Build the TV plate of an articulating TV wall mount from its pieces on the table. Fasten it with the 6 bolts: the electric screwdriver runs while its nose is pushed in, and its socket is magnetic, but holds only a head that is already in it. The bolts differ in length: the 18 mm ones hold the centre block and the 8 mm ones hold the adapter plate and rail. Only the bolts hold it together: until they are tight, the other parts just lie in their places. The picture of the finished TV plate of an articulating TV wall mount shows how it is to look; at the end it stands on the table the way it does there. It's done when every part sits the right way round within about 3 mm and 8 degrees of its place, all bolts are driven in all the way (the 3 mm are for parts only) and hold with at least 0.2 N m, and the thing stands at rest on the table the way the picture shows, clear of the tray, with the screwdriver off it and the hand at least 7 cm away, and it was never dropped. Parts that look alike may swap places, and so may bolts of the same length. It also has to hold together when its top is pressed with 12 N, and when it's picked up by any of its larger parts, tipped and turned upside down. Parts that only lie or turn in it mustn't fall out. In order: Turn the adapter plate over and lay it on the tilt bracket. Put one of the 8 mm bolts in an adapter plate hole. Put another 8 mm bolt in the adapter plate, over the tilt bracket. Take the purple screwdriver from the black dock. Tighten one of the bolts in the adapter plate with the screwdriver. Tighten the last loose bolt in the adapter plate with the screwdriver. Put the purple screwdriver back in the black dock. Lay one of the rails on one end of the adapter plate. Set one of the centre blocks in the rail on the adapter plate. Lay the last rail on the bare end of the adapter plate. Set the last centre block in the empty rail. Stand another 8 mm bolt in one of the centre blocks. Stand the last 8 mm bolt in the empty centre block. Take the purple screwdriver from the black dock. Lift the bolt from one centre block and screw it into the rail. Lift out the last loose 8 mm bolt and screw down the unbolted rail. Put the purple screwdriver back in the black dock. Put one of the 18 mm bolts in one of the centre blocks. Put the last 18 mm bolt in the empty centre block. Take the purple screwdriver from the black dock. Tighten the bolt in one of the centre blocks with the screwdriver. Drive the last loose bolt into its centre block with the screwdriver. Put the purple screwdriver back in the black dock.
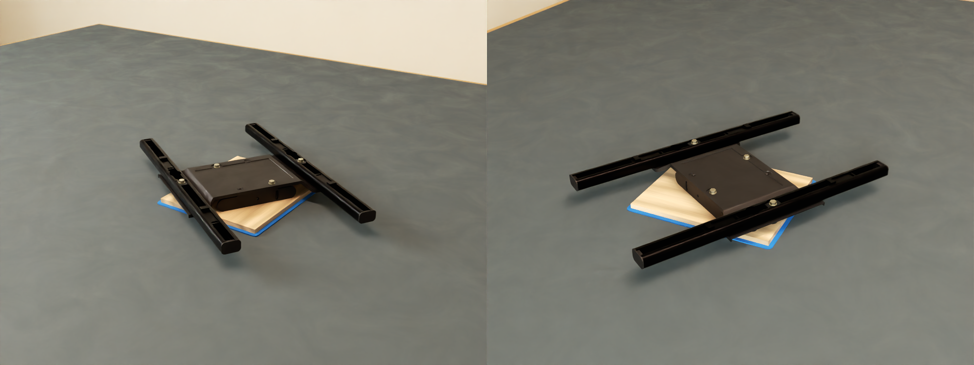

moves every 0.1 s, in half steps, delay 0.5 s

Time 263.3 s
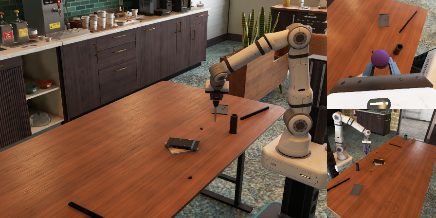C523 R570674700510579561599500484037e645585655

R546502539501518497500
R532510524502512499500
R517522510
R507536503
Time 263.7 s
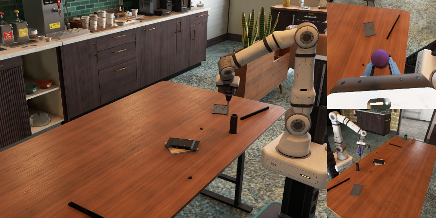C523 R588672713521579557594500465037e654584655

R500548500
R496556498
R497558499
R499556498
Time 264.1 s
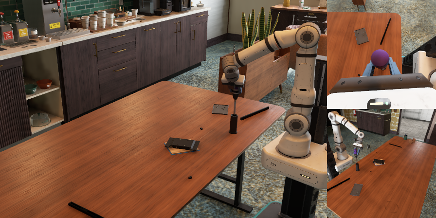C523 R597673720529578555589499454037e656584654

R499550498
R499542498
R499530498
R500518500
